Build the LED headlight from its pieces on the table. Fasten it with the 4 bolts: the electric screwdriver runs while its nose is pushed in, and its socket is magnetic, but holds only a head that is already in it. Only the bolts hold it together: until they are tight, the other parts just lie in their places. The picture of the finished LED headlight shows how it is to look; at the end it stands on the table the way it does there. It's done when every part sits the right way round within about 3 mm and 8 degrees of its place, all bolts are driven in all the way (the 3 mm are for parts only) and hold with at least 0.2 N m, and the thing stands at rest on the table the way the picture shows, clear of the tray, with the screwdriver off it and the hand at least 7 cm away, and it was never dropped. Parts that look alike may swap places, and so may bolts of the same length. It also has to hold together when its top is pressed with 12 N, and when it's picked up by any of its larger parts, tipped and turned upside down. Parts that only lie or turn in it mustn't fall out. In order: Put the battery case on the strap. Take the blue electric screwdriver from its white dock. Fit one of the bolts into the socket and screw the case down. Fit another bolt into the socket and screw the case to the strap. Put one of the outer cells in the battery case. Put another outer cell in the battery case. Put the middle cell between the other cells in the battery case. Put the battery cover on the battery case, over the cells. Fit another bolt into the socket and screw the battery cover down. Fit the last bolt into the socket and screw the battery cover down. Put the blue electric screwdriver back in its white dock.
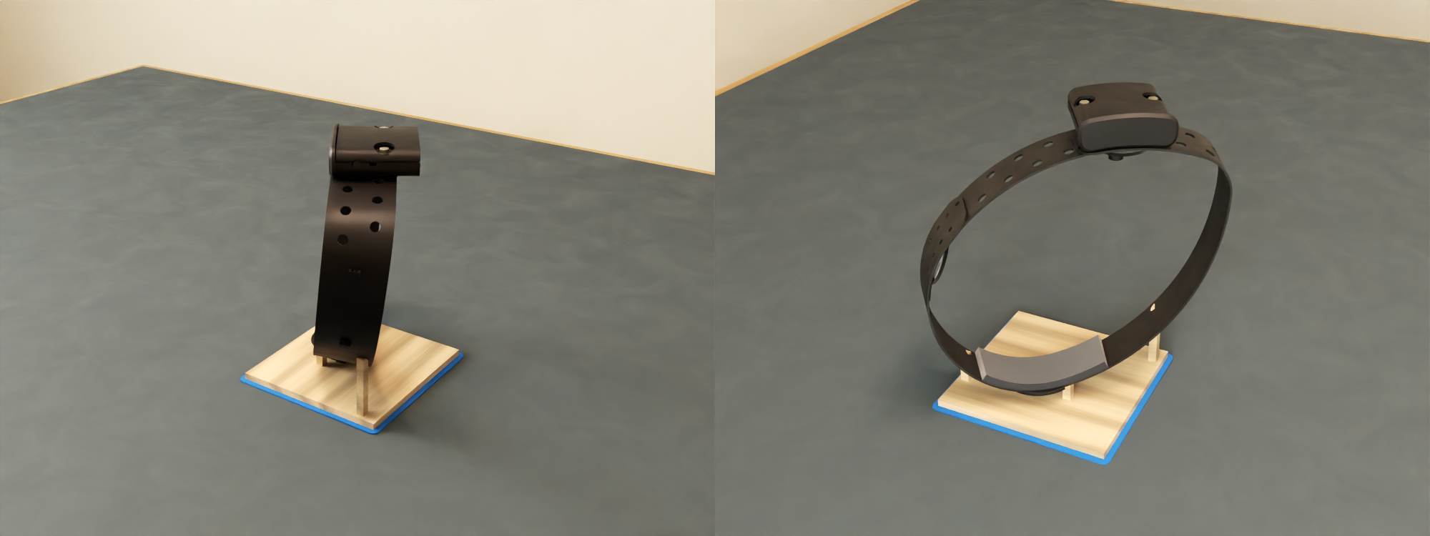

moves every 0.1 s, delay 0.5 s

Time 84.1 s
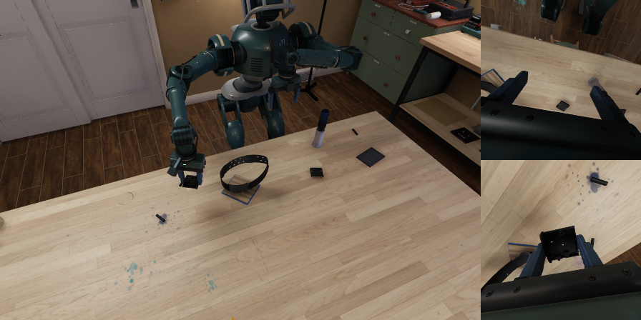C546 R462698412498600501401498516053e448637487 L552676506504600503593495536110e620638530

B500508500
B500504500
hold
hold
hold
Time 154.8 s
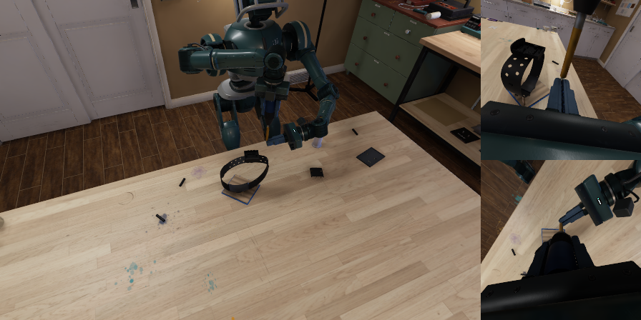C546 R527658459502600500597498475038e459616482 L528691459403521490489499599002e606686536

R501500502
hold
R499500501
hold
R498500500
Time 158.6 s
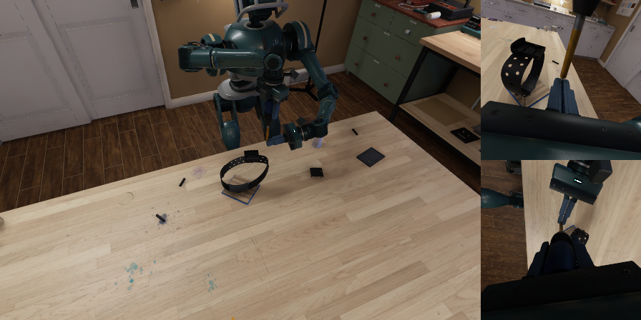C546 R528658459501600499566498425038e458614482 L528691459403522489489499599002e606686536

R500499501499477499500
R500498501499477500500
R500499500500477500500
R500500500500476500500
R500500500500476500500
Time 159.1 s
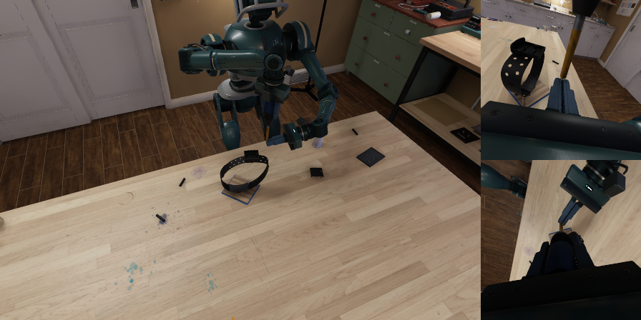C546 R527658459502600499587498450038e459616481 L528691459403522489489499599002e606686536

R500500501499477500500
R500500501500477499500
R500500501500477499500
R500500500500478500500
R500500500500482500500
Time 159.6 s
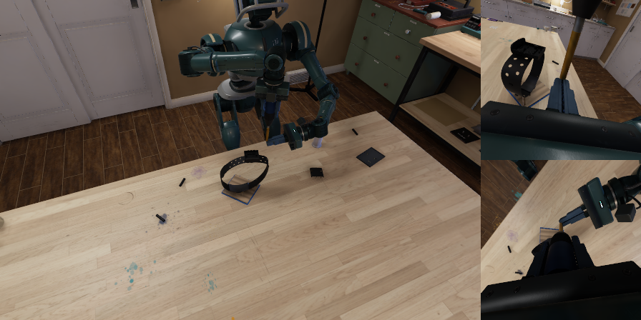C546 R526658459502600500600498492038e459618480 L528691459403521490489499599001e606686536

R500500500500488499500
R500500501500494499500
hold
hold
hold
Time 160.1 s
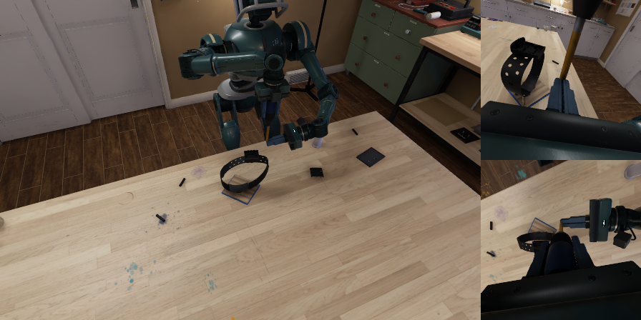C546 R526659458502600501595498531038e459620480 L528691459403522490489499599002e606686536

hold
R500499500
R500498500
hold
R500497500
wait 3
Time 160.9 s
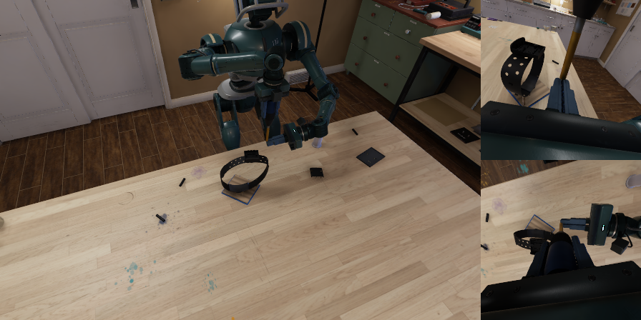C546 R526658458502600501593498536038e459620480 L528691459403522490489499599002e606686536

hold
hold
hold
R501498501
hold
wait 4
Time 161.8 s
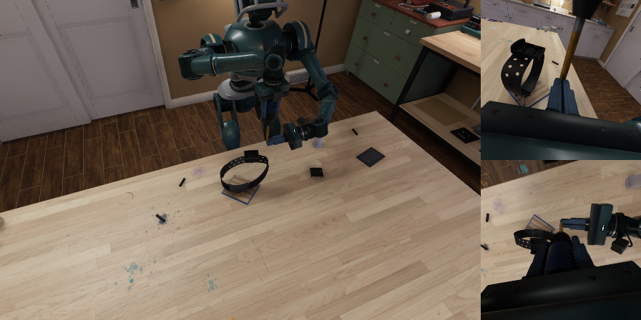C546 R526658458502600501593498535038e459620480 L528691459403521490489499599002e606686536

hold
hold
L499501500500500500514
L499501500500500500513
hold
R499499500 L500500500
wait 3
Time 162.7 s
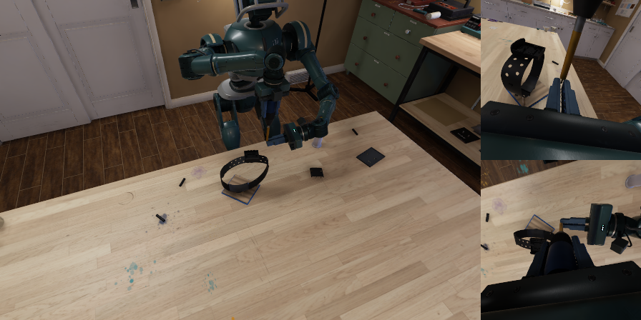C546 R526658458502600501593497536038e459620480 L528691459403521490489499599013e606686536

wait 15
R500498500 L501500501
R500497500 L509500502
R500495500 L518499502500499500495
R500494500 L519494493500496498500
R500493501 L512487480501493497496
R494488503500501500500e495491504 L503480467501489495497
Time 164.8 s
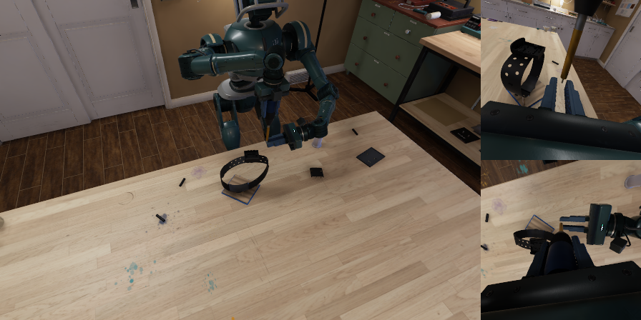C546 R526658458502600501593497535038e459620480 L528691459403521490489499599015e606686536

R486482506e488484508 L496477461502486494500
R477476502500502500500 L492480462501487494500
R472473494500503500500e482482512 L488487466501489495497
R475481476500504500500 L486498474501492496500
R482491460500503500500 L485507483
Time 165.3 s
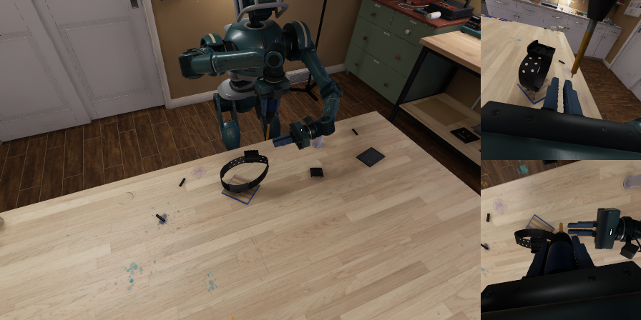C546 R525655458502600501594498535038e458618480 L534687452405525481480499598007e609682535

R487499452501503500500e513502496 L485513489500498499500
R488499452500503500500 L485515492
R490502462499502500500 L489510496
R493509473499501500500
R497516484
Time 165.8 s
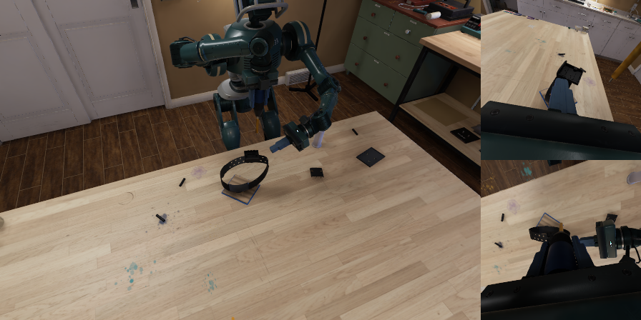C546 R513645450503600501595497530038e453613484 L528682437412533466464499593000e600673526

R500519494
R501515499
hold
hold
hold
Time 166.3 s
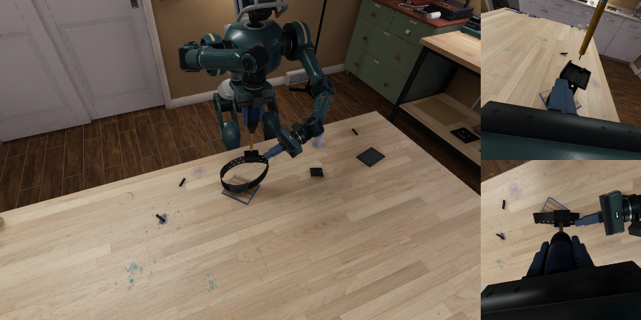C546 R509649433503600502596497527038e459615482 L523686434412533465463499593000e596673525

hold
L500501500
L500503500
L500504500
L500504500
L500503500
L500503501
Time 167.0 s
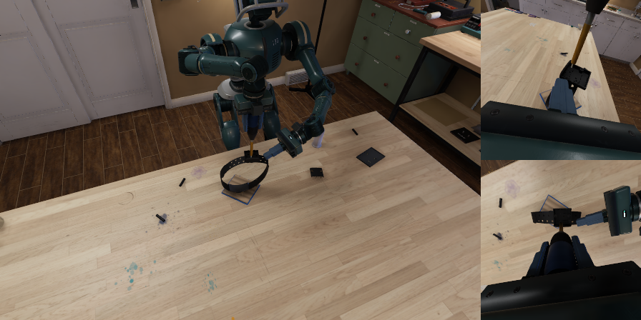C546 R509653432503600501596497527038e458617481 L523686434412533465463499593000e596673525

L500503501
L501503500
L500503500
L500502500
L500500500
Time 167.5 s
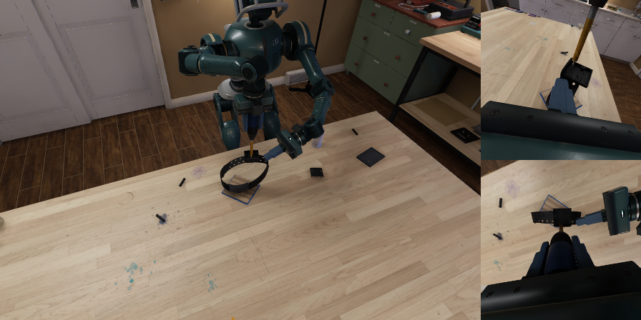C546 R509653432503600501596497527038e458617481 L523688434412533465463499593000e595674525

hold
hold
hold
hold
hold
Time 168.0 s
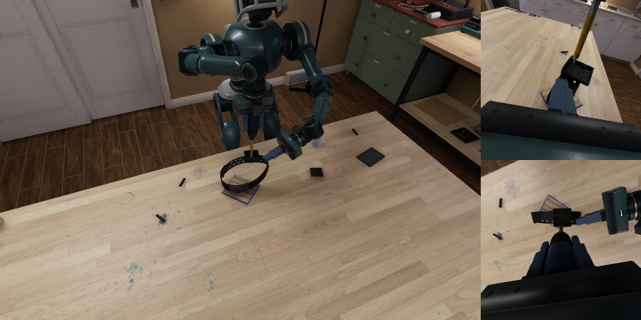C546 R509653432503600501596497527038e458617481 L523689434412533465463499593000e595675525

hold
hold
L500501500
L500502500
L500503500
L500504500
L500500500
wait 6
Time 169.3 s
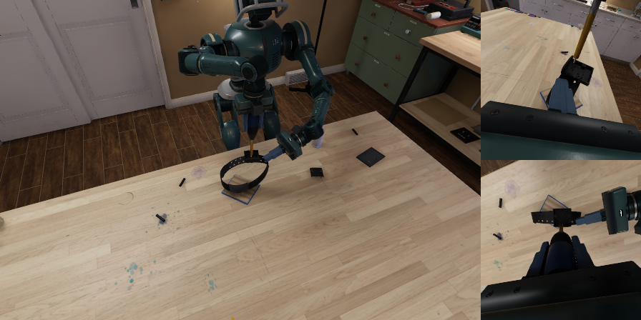C546 R509653432503600501596497527038e458617481 L523689434412533465463499593000e595675525

L500501500
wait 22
R500500500
R500502500
R499504500
R499504500
R499502500
R500500500
hold
hold
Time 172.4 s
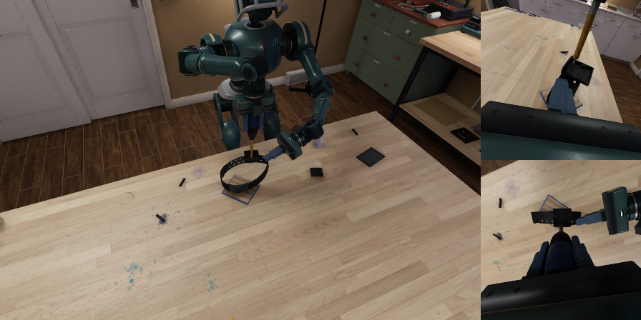C546 R509654432503600501596497527038e458617481 L523689434412533465463499593000e595675525

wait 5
R500500500
R500501500
R500502500
R500502500
R500502500
R499502500
R499502500
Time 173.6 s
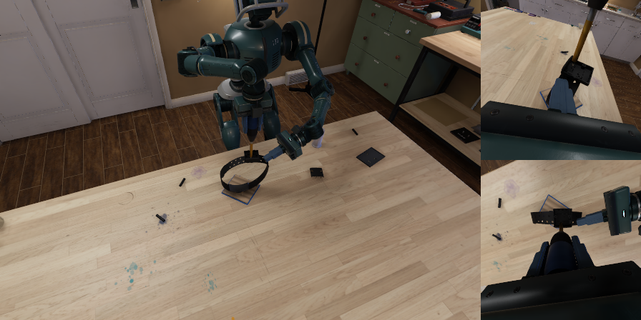C546 R509655432503600501596497527038e457618481 L523689434412533465463499593000e595675525

R500502500
R500502500
R500502500
R500502500
hold
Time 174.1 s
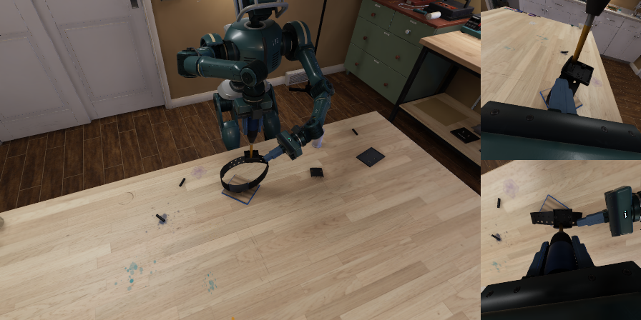C546 R509657432503600501596497527038e456619480 L523689434412533465463499593000e595675525

hold
hold
hold
hold
R500502500
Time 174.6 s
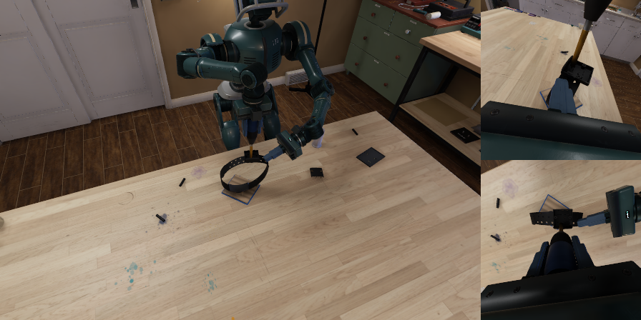C546 R509658432503600501596497527038e456619480 L523689434412533465463499593000e595675525

R500504500
R500505500
R500505500
R500505500
R500505499
R500505499
R500506500
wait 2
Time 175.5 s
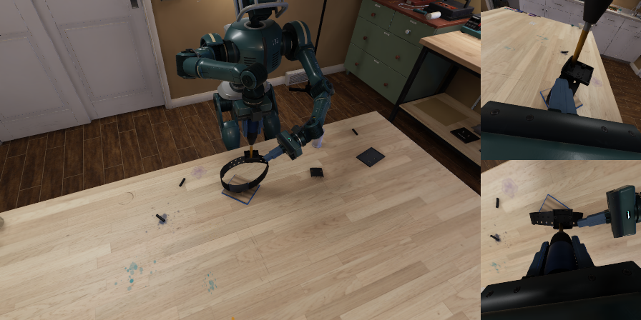C546 R509659432503600501596497527038e456620480 L523689434412533465463499593000e595675525

R500505499
R500506499
hold
hold
R500506500
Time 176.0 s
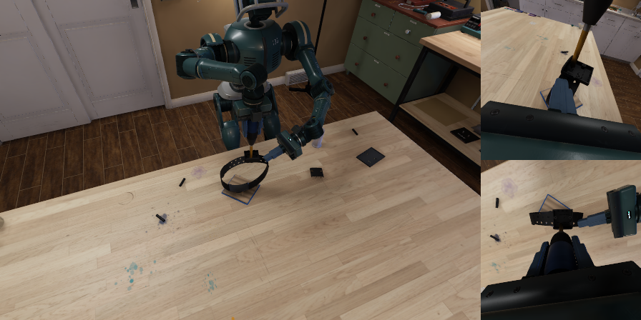C546 R509659433503600500596497527038e456620480 L523689434412533465463499593000e595675525

hold
hold
R500506499
hold
hold
